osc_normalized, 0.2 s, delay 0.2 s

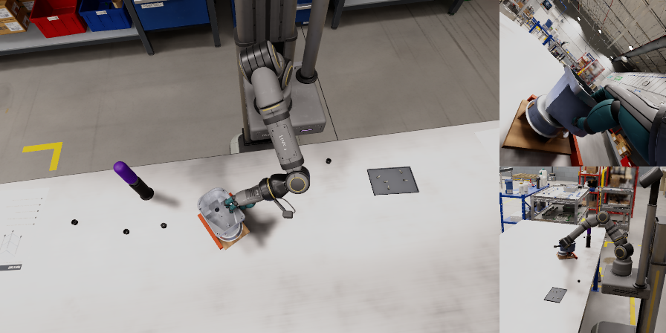R 489 -185 87, 3 -49 -87, 4 -87 49, 2, tips 13 32 104, 18 46 105, 4 48 104. Base. Camera 758 -137 870, -46 2 -89, 12 99 -4

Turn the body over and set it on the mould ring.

[0.000, 0.001, -0.005, 0.000, 0.000, 0.000, 0.92, -0.006, -0.076, 0.026, 0.005, 0.043, 0.013, -0.001, 0.029, 0.011, 0.000, 0.000, 0.000]
